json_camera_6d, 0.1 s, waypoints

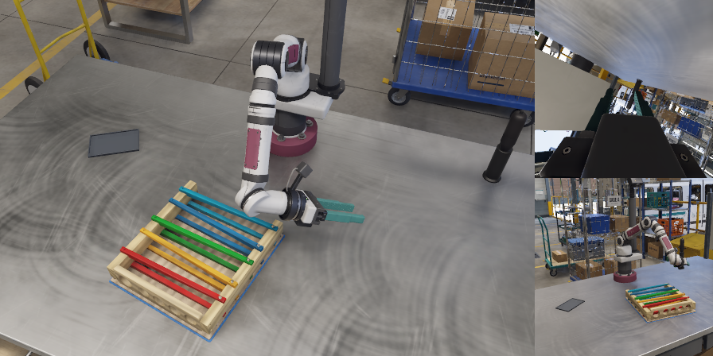R 191 78 1073, 91 14 40, -30 -44 85, 39. Camera 1741, -2 -68 -73
{"arm": {"position": [0.191, 0.078, 1.073], "rotation": [-0.295, 0.886, 0.358, -0.299, -0.441, 0.846], "gripper": 0.039}}

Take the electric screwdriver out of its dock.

{"arm": {"position": [0.215, 0.078, 1.072], "rotation": [-0.272, 0.924, 0.269, -0.433, -0.367, 0.823], "gripper": 0.039}}
